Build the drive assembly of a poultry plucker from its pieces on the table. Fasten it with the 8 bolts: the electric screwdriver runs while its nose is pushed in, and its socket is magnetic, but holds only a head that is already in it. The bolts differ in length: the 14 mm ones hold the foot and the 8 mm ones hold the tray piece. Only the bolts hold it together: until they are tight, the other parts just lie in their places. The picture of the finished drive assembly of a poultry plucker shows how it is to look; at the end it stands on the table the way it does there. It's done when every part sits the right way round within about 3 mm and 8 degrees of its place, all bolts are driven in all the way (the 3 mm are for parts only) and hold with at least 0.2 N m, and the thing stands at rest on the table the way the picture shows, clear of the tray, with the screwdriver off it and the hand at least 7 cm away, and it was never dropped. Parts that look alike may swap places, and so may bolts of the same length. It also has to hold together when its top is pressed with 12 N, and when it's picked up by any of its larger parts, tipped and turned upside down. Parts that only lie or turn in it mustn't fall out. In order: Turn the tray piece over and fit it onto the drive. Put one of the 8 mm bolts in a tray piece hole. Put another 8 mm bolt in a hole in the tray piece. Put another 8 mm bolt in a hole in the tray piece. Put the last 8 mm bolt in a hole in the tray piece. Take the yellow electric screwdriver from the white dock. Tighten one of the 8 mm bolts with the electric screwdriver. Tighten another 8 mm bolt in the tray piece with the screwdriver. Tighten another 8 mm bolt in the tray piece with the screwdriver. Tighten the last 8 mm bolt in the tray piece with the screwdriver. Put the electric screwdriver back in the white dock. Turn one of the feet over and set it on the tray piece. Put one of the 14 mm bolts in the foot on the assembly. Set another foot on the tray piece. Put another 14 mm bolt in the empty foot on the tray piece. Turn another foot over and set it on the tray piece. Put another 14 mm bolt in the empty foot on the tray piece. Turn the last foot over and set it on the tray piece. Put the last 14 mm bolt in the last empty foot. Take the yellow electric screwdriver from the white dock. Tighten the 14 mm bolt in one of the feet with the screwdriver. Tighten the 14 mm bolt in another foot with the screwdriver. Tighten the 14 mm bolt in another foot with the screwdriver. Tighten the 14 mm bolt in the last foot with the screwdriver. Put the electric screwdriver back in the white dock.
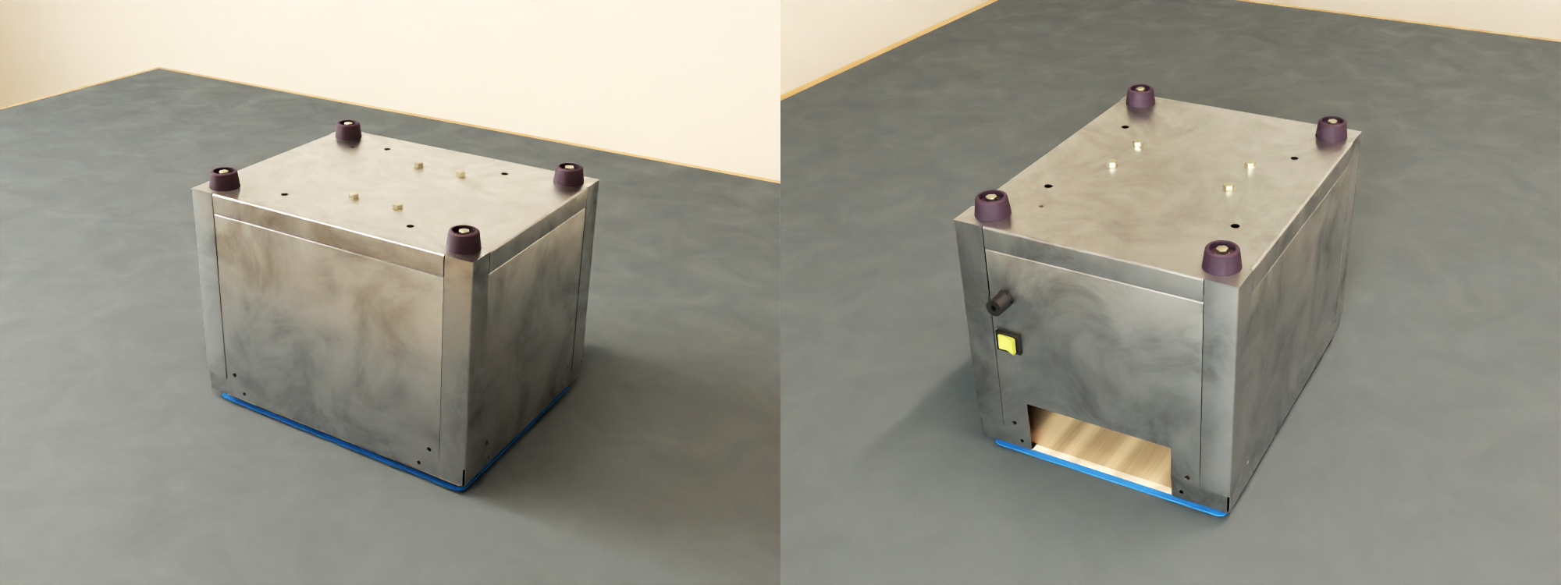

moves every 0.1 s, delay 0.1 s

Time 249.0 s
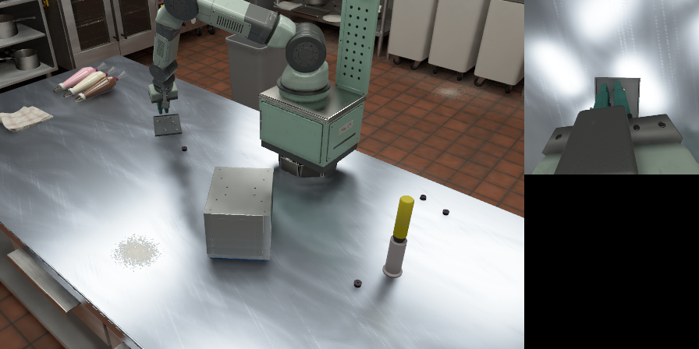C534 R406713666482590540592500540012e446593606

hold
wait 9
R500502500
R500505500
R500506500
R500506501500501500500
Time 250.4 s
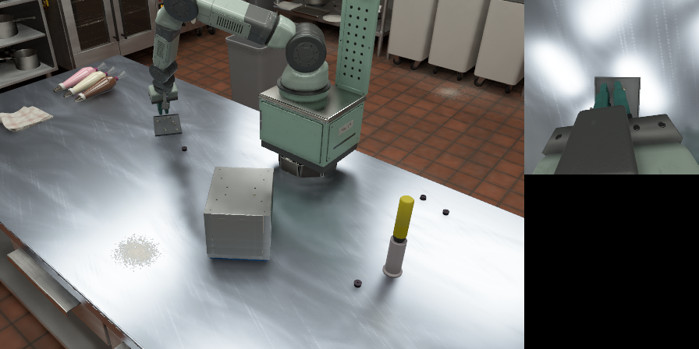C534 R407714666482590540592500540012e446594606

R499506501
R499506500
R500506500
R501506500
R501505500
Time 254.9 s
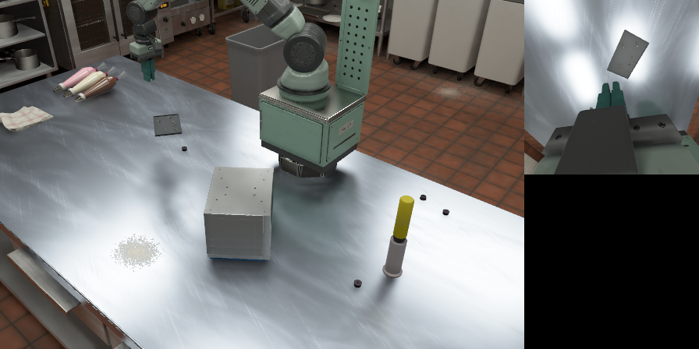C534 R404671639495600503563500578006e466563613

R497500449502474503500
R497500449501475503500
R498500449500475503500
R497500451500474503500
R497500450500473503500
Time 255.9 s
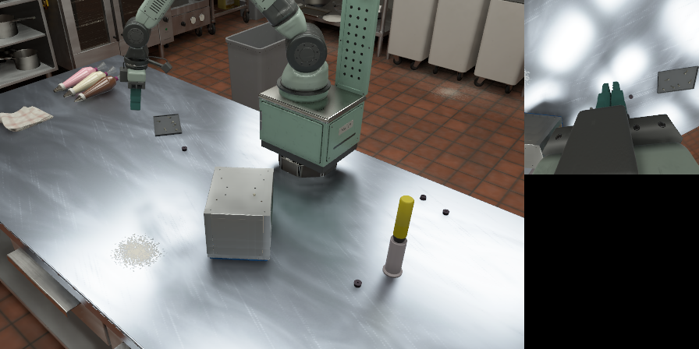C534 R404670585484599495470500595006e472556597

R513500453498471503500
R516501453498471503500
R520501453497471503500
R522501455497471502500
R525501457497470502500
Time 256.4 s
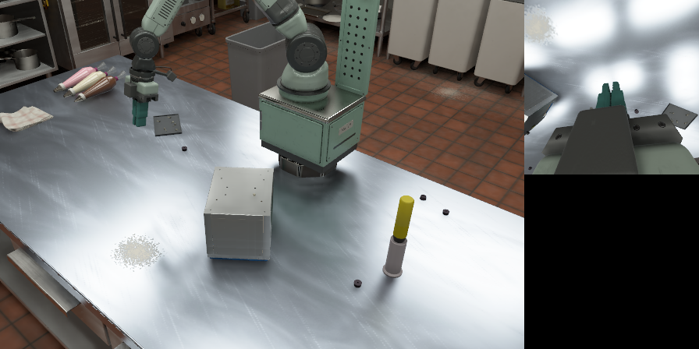C534 R415671557485597481421500562006e473555595

R527500459497470501500
R529499461496471501500
R532499462496470501500
R535500465496471500500e494505505
R536500465496470500500
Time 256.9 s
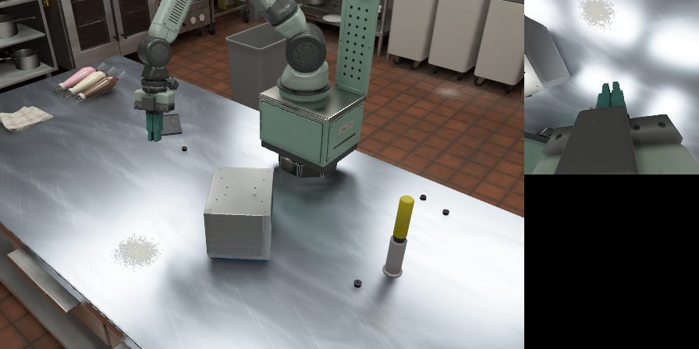C534 R432671536497595470401500510006e472556597

R536499468497471500500
R540499470497471499500
R543499472496471499500
R543498472496472499500
R543499471497472498500
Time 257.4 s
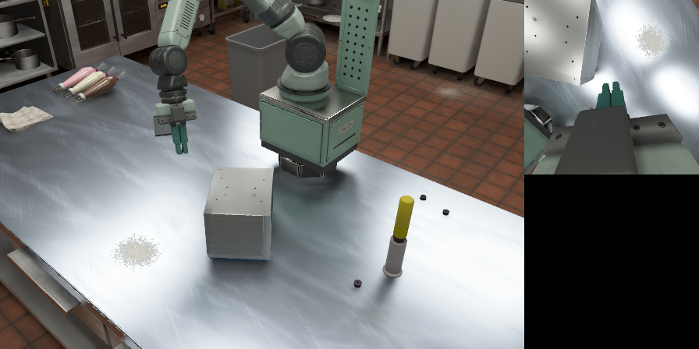C534 R451670522513593467407500463006e469559596

R542499470497471498500
R541501472497471497500
R541502473498472497500
R540506473498473497500e484523475
R537515478498475498500
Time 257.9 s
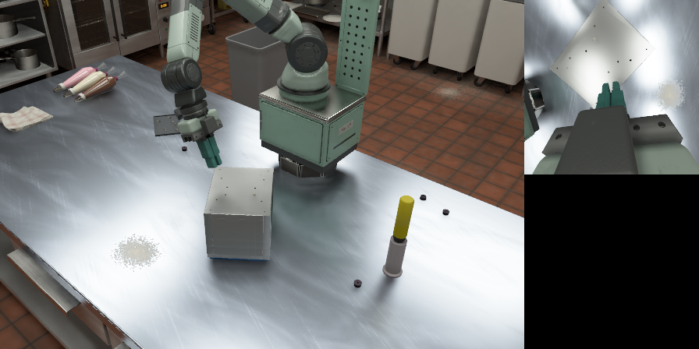C534 R476671506535591477443501418006e461569585

R527522485498481498500
R514524491
R503520496500498500500
R499512499
R499505500500500500500
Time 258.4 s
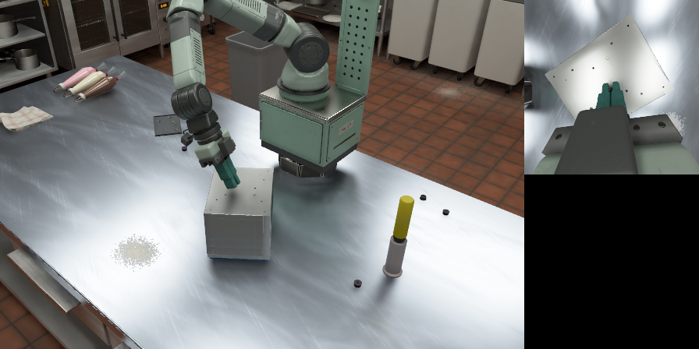C534 R483681502540590482458500409006e457578576

R499502501
R499501501
R499500500
R499500500500500500514
R500500500500500500507
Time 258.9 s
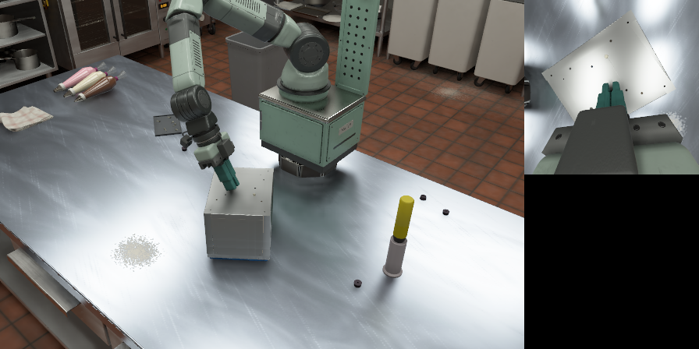C534 R482682502540590482458500409010e456579576

R500500500
hold
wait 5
R500500500501500501500
R499500500502500505500
R499500500505500510500
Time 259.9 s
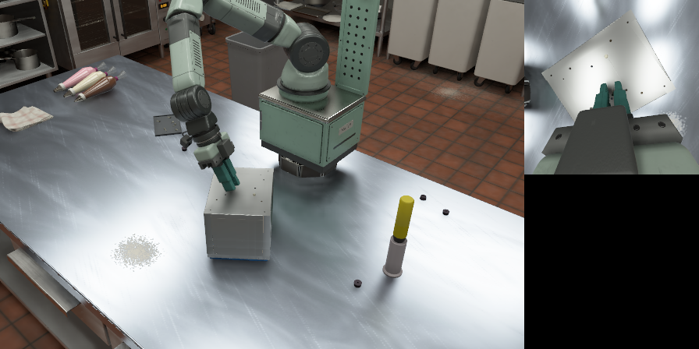C534 R482682502539591483458501409013e458577575

R501500500508500516500
R501501499509500519500
R500501499507500517500
R500501500505500511500
R500500500503500506500
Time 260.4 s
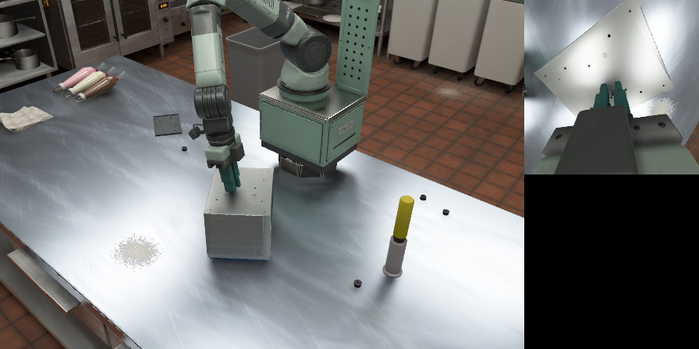C534 R482682502513599494458500409013e474565561

hold
R500500500
hold
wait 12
R500500500499500499500
R500499500496500492500
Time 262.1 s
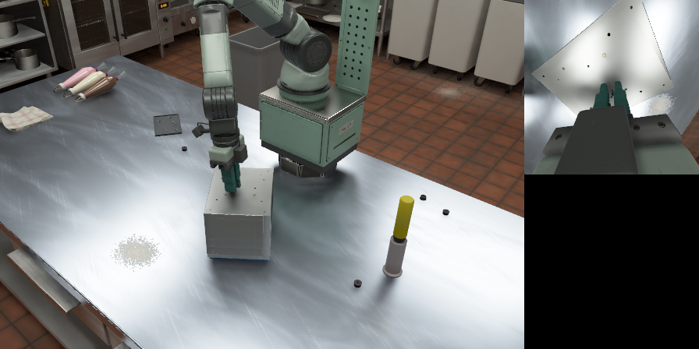C534 R483682501510599495458500409013e475565560

R500497501493500483500
R499497502489500475500
R500497502485500468500
R499497501483500465500
R498496500483501465500
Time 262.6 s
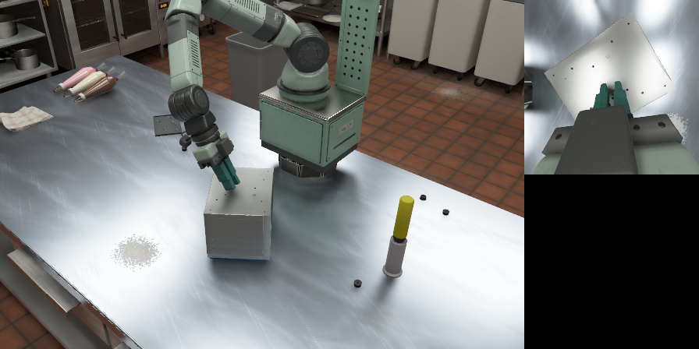C534 R482681502553581477458501409013e450587583

R498497500483501465500
R498498500483501465500
R499499501485500471500
R499500501489500478500
R500501501494500488500
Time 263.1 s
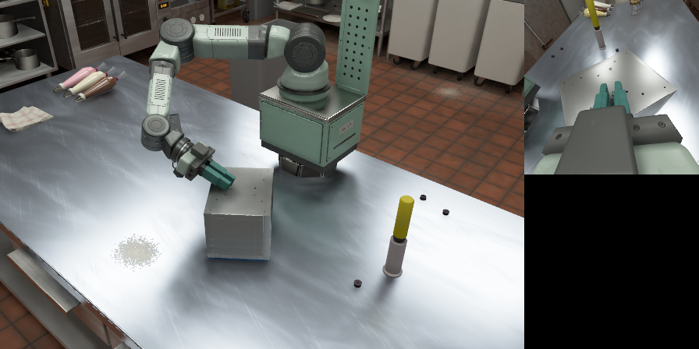C534 R481679502584537461458500409013e440622599

hold
R500502500
hold
hold
hold
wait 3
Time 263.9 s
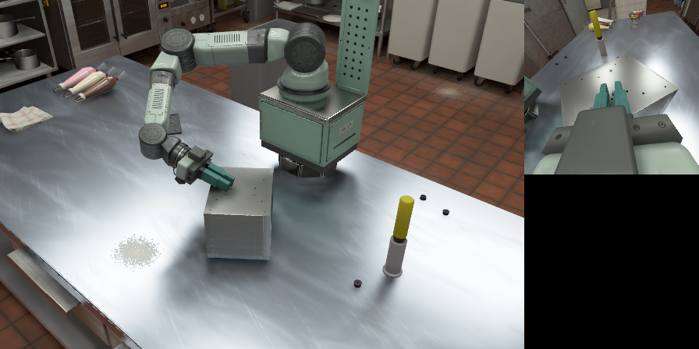C534 R481680502587529460458500409013e440630600

hold
hold
R500500499
hold
hold
hold
hold
hold
hold
R500501500500500500487
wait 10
R500500500
R500496499503500505500
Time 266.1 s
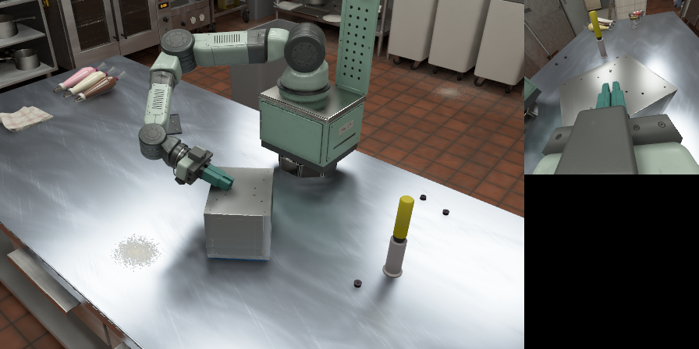C534 R481680502587529459458500409006e440630600

R501492499505500511500
R500491500510500520500
R500493501514500528500
R500496501516500533500
R500499501517500535500
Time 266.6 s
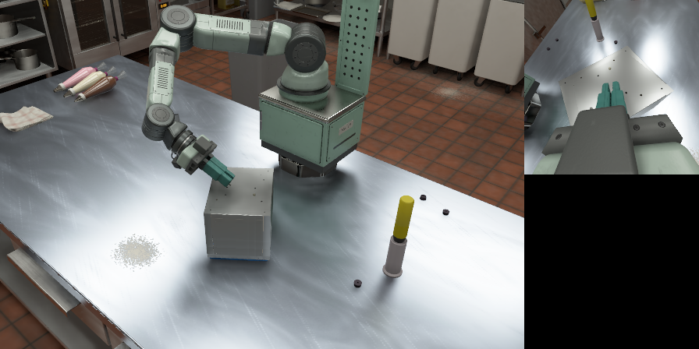C534 R481677502571562467458501409006e444598592

R499501502518500536500
R499502503518500536500
R499503504517500535500e564441444
R499504503515500533500
R499507501511500525500
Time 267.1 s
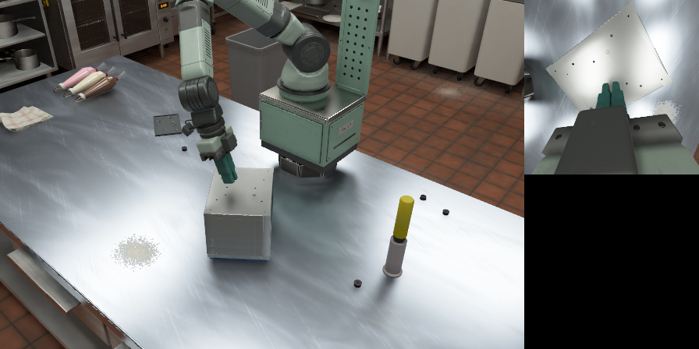C534 R481678504516598493457501410006e474563564

R499509501507500514500
R499508501
R500503500501500502500
hold
hold
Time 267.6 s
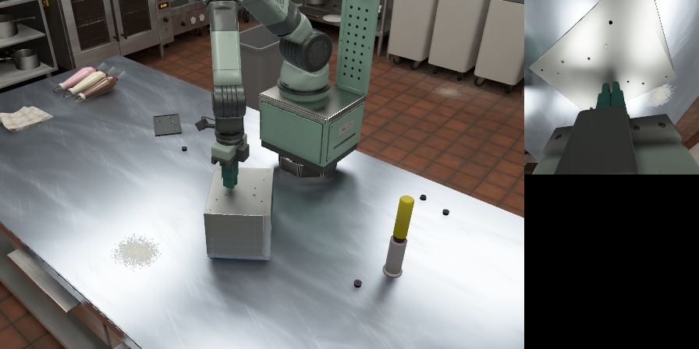C534 R481681504497600501457500410006e482561557

hold
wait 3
R500501499
hold
R500502499
R500502500
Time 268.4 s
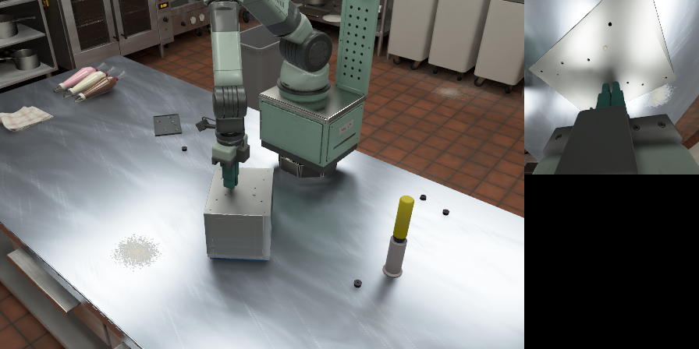C534 R481681504497600501457500410006e482561556

R500502500
R500502500
hold
R500501500
hold
R500501500
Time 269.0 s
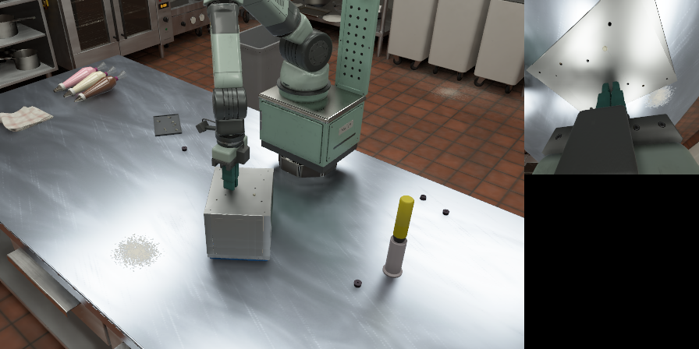C534 R481683504497600501457500410006e481562556

hold
hold
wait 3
R500500500500497500500
R500500501500490500500
R501501502500481500500
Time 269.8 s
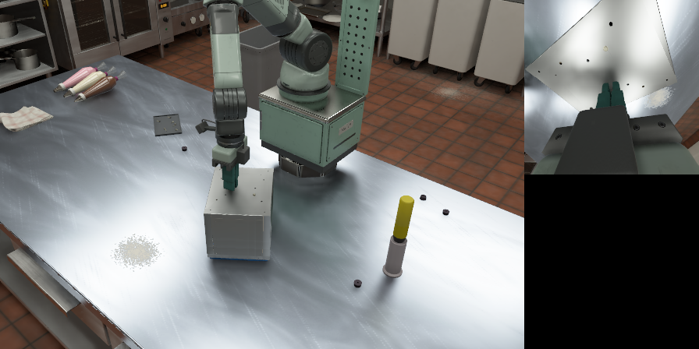C534 R481683504497600501463500407006e481562556

R501502503500469500500
R501502503500460500500
R500501504500455500500
R499500505500452499500
R498500505501451499500
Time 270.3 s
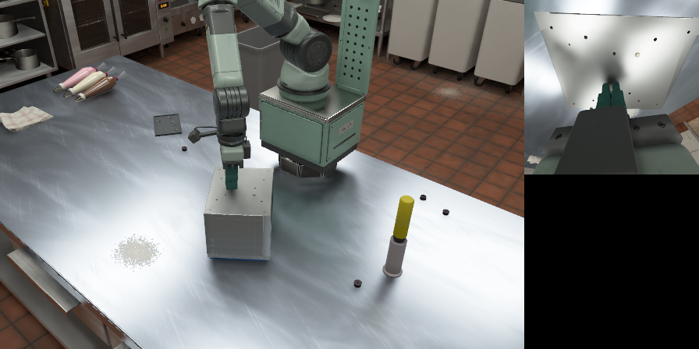C534 R481683505497600499525500403006e476564559

R498500504501452500500
R497501503500452500500
R496501503500452500500
R496501502500454500500e481515514
R496501502500459500500
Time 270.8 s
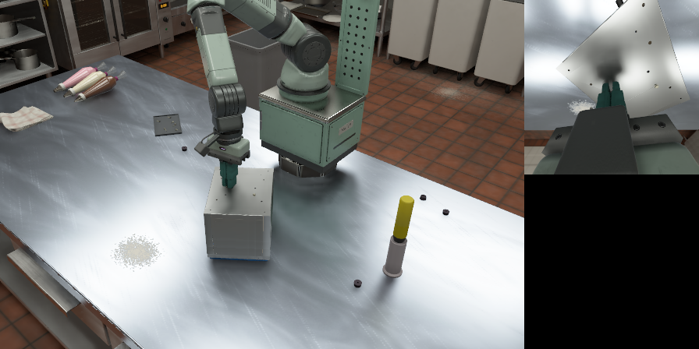C534 R479683507499600498594500466006e465570568

R497501501500469500500
R498501500500482500500
R500502500501501500500
R502502499500519500500
R504502499500535500500
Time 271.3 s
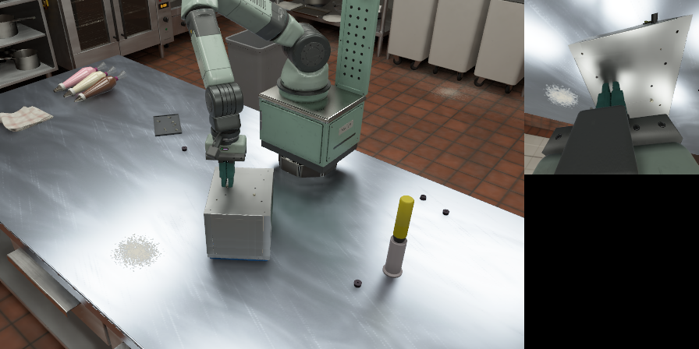C534 R479683507499600497599500484006e463572569

R505502498500547500500
R505502497500553500500
R504502496500557500500
R504502496500558500500
R503502496499557500500
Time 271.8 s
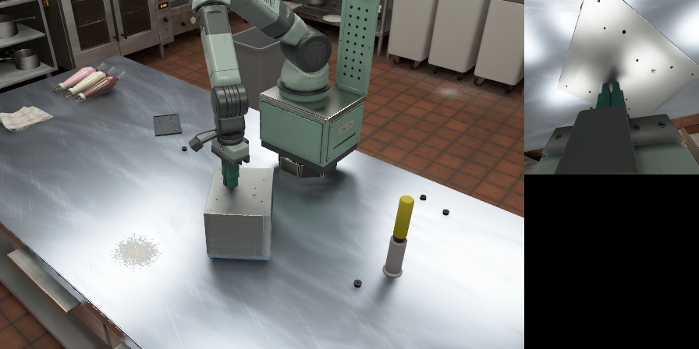C534 R481683506497600499554501416006e471566563

R502502496499557500500e516494486
R501502496500557500500
R499502496500557499500
R498502496500557499500
R497502497500557500500
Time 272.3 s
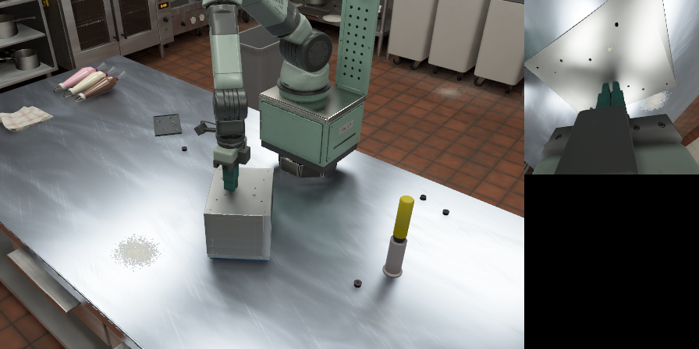C534 R481683503498600501455500410006e480563556

R496502498501557500500
R496502499500557500500
R495501500500557501500
R495501500501557501500
R496501501501557500500
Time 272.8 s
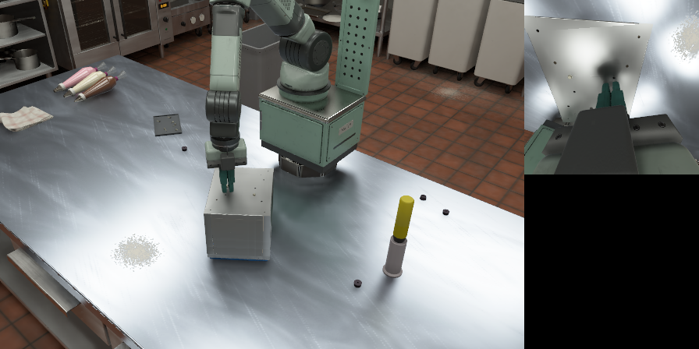C534 R478683502500600503400500503006e489561550

R496501502500556500500
R496502504500557500500
R497502504500557500500
R497502504501557500500
R498501505501558500500
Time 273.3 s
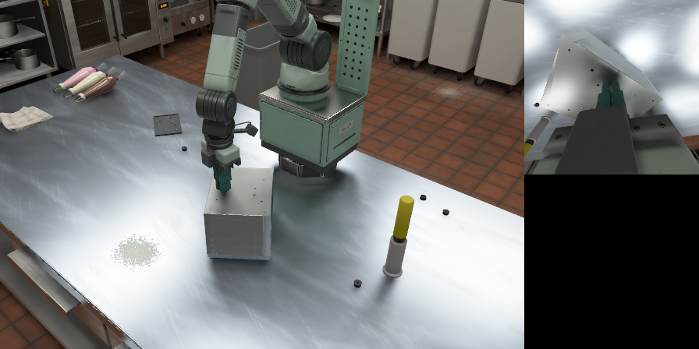C534 R476683503503600501442501581006e494559547

R499501505500557501500e512497495
R500501506500557501500
R501501506500556500500
R502501505501556500500
R503501505501556500500
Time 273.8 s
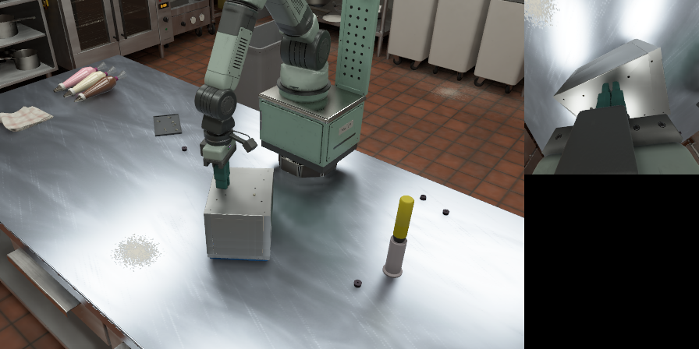C534 R476683506503600498550500587006e503558544

R504501504500557500500
R505501503500558500500
R505502502501556500500
R505502501501557500500
R505502500501556500500
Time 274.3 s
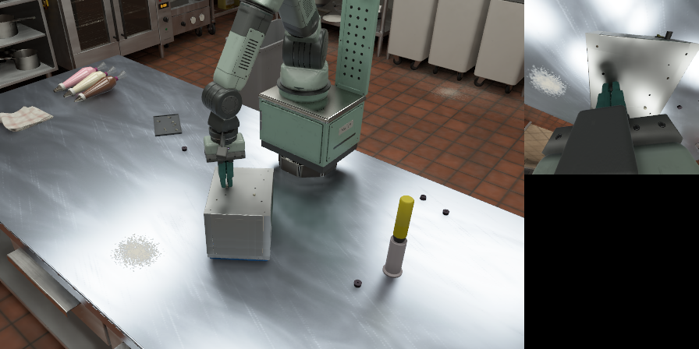C534 R478683507500600497600500502006e514558539

R504502499501556500500
R504502498501554500500
R503502498501549501500
R502501498500538501500e527512485
R501501498500526500500e526513485
